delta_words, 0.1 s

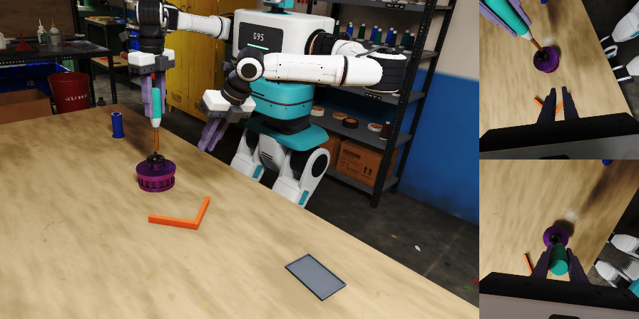R -221 346 952, 0 100 0, 53 0 85, 35. L -64 396 846, -38 90 23, 80 19 57, 15. Base. Camera 1337, 3 46 89, 100 -6 0

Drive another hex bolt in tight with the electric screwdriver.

R right 0 tipaway 0 close 10 L down 1 B500500500
